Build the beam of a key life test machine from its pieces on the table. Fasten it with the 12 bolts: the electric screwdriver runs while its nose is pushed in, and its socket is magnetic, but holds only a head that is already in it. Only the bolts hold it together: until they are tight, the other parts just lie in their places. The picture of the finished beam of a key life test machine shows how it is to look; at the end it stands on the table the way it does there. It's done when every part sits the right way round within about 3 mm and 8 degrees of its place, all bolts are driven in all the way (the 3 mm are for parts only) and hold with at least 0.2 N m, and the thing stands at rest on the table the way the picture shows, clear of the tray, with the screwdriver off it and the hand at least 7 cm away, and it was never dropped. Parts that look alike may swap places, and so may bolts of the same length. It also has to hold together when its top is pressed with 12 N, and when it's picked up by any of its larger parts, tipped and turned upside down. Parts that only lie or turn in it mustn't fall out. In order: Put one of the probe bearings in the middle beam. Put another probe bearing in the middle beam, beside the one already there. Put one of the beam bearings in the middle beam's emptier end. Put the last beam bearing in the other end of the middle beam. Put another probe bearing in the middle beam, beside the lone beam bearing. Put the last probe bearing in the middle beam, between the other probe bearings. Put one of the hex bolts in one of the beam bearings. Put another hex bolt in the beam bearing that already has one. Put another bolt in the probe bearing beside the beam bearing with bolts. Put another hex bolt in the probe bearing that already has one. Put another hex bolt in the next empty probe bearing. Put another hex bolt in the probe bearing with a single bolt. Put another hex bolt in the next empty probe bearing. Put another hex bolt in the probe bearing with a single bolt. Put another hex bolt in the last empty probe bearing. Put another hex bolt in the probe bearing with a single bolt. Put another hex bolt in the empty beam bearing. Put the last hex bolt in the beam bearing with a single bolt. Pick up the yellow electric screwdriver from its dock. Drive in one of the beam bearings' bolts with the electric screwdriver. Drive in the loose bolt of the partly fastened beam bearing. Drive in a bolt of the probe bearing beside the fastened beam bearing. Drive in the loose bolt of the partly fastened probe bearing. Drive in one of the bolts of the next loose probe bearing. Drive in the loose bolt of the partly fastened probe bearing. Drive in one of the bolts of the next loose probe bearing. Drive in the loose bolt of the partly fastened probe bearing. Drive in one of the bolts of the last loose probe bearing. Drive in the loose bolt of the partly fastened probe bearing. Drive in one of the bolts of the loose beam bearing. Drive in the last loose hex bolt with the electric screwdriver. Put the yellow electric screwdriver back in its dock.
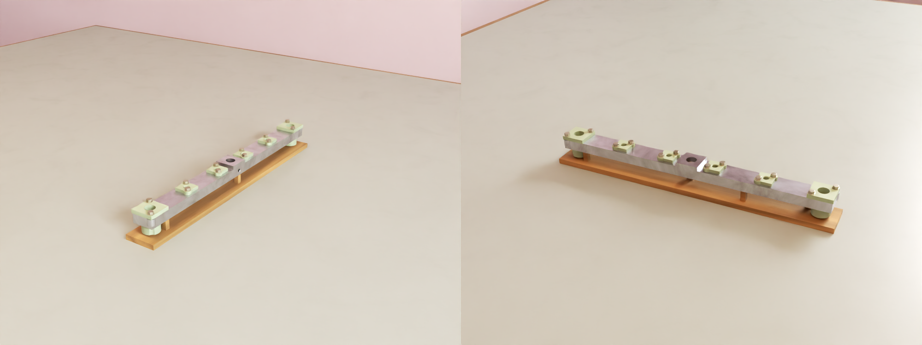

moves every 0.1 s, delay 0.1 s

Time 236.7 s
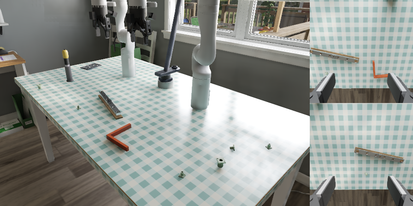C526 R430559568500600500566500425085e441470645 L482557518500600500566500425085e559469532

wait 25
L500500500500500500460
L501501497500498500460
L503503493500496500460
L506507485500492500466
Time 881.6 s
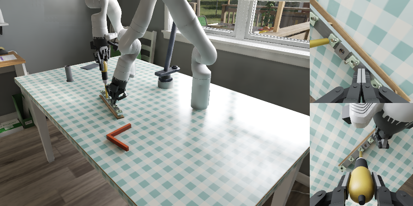C526 R433592543500600499472499404036e422482616 L445635524466594511588535469000e507492494

R500506501
hold
R500507502
hold
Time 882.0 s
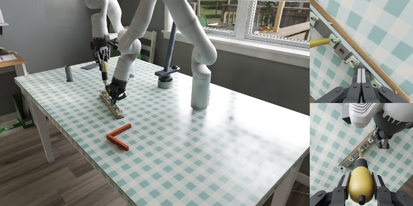C526 R433593543500600499472499404036e422482616 L445635524466594511588535469000e507492494

hold
hold
hold
hold
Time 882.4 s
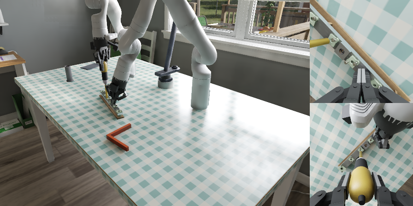C526 R433593543500600499472499404036e422482616 L445635524466594511588535469000e507492494

hold
R500507501
hold
hold
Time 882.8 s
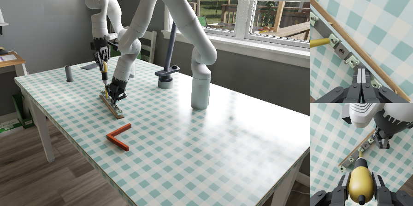C526 R433593543500600499472499404036e422482616 L445635524466594511588535469000e507492494

hold
hold
R500507501
hold
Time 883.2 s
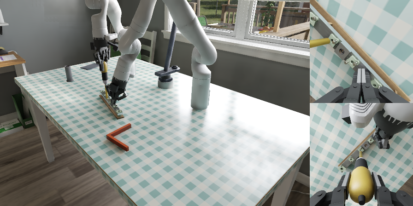C526 R433593543500600499472499404036e422482616 L445635524466594511588535469000e507492494

hold
hold
R500507501
hold
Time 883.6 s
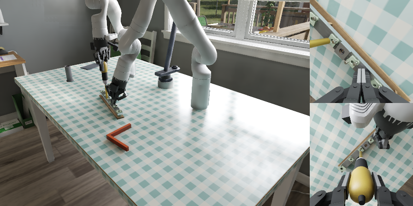C526 R433593543500600499472499404036e422482615 L445635524466594511588535469000e507492494

hold
hold
hold
hold
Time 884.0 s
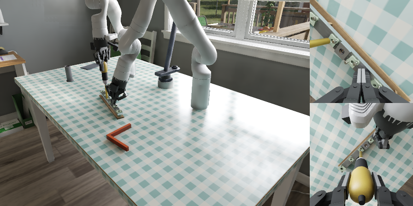C526 R433593543499600499472499404036e422482615 L445635524466594511588535469000e507492494

hold
hold
hold
hold
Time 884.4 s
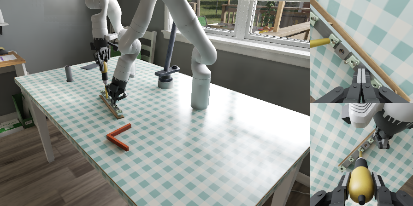C526 R433593543499600499472499404036e422482615 L445635524466594511588535469000e507492494

hold
hold
hold
hold
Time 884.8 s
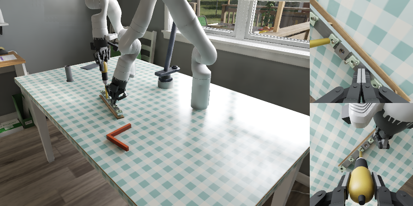C526 R433593543499600499472499404036e422482615 L445635524466594511588535469000e507492494

hold
hold
hold
hold
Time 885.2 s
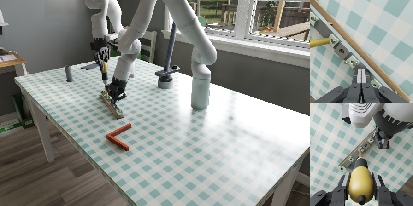C526 R433593543499600499472499404036e422482615 L445635524466594511588535469000e507492494

hold
hold
hold
hold
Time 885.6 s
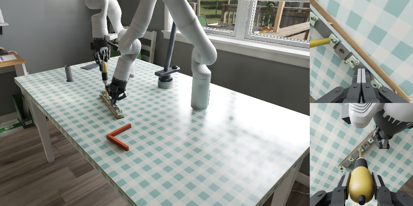C526 R433593543499600499472499404036e422482615 L445635524466594511588535469000e507492494

hold
hold
hold
hold
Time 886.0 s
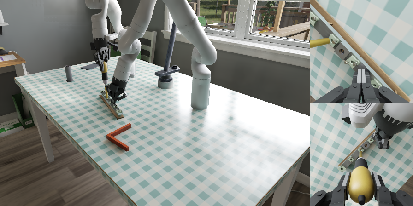C526 R433593543499600499472499404036e422482615 L445635524466594511588535469000e507492494

hold
hold
hold
hold
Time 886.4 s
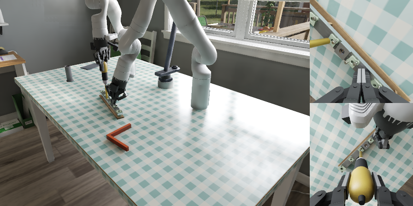C526 R433593543499600499472499404036e422482615 L445635524466594511588535469000e507492494

hold
hold
hold
hold
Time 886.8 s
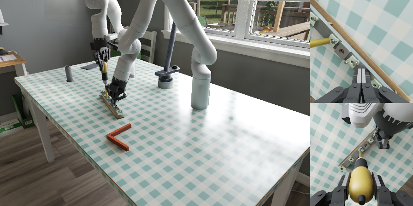C526 R433593543500600499472499404036e422483615 L445635524466594511588535469000e507492494

R500506501
R500504501
R500502500
R499497500
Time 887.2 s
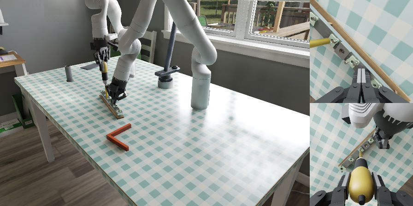C526 R433593543500600499472499404036e422482615 L445635524466594511588535469000e507492494

R499494499
R500492500
R502489499
R505490498
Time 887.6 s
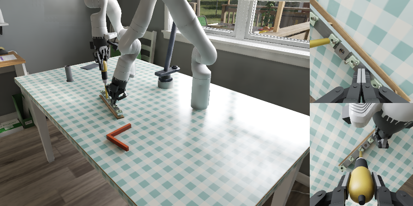C526 R433590543500600499471499404036e422482616 L445635524466594511588535469000e507492494

R507496498
R508499497
R508500496
R506503498
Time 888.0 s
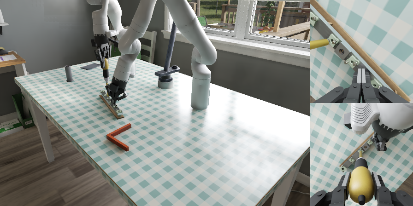C526 R436589542500600499471499404036e423482616 L445635524466594511588535469000e507492494

R503504499
R500505500
R500504500
R500504501
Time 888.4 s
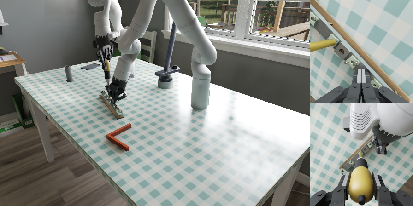C526 R437591541500600499472499404036e423483614 L445635524466594511588535469000e507492494

R500504501
R500505501
R500506500
R500505500
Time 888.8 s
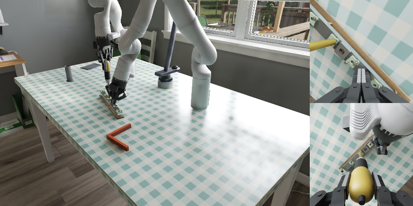C526 R437591542500600499471499404036e423483614 L445635524466594511588535469000e507492494

R500506501
hold
R500506501
R500506501
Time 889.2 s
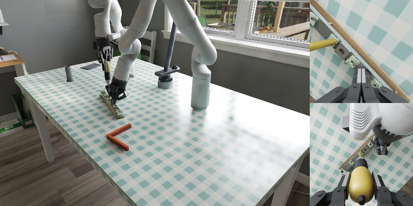C526 R437592542500600499472499404036e423483614 L445635524466594511588535469000e507492494

R500506502
hold
R500506502
hold
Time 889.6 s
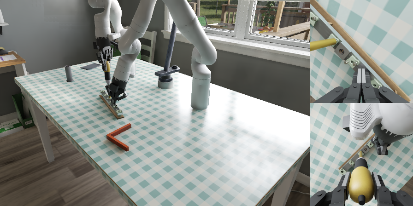C526 R437592542500600499471499404036e423483614 L445635524466594511588535469000e507492494

hold
hold
hold
R500505501
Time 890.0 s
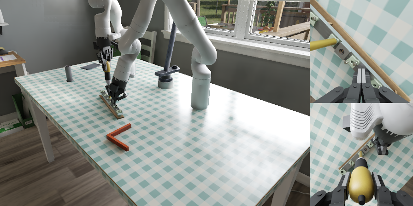C526 R437592542500600499471499404036e423482614 L445635524466594511588535469000e507492494

hold
hold
hold
R500506501
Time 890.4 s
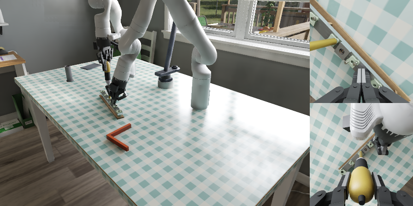C526 R437592542500600499471499404036e423483614 L445635524466594511588535469000e507492494

R500507501
hold
R500506501
hold
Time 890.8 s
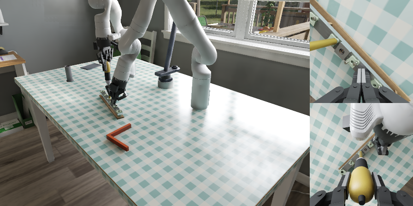C526 R437593542500600499471499404036e423483614 L445635524466594511588535469000e507492494

R500507502
hold
hold
hold
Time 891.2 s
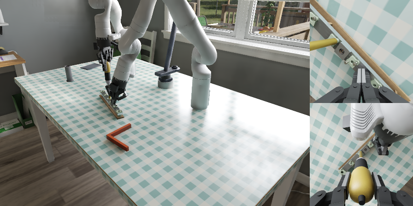C526 R438593542499600499471499404036e423482614 L445635524466594511588535469000e507492494

hold
R500506501
hold
R500507501
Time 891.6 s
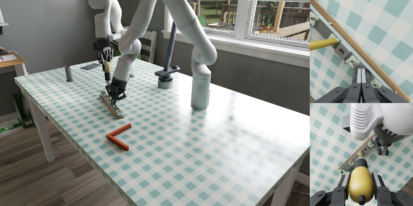C526 R437593542500600499471499404036e423483614 L445635524466594511588535469000e507492494

hold
hold
R500507501
hold
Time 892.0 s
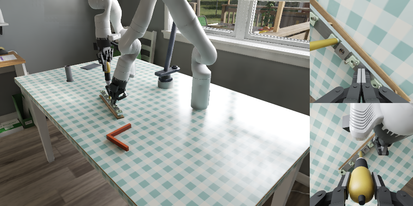C526 R437593542500600499471499404036e423483614 L445635524466594511588535469000e507492494

hold
hold
R500507501
hold
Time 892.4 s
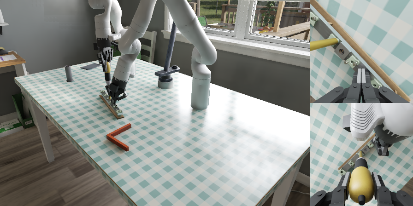C526 R438593542499600499472499404036e423483614 L445635524466594511588535469000e507492494

hold
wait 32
R500506501
R499504501
R499500501
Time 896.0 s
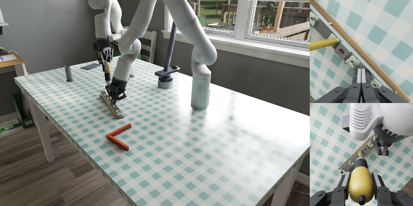C526 R437593542500600499471499404036e423483614 L445635524466594511588535469000e507492494

R499496500
R498493499
R495489498
R487484494
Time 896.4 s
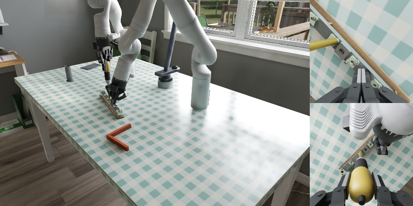C526 R437592542501600499472500404036e423483615 L445635524466594511588535469000e507492494

R478483489
R468483485 L500509500
R462481481 L500507500
R465483480 L499502500
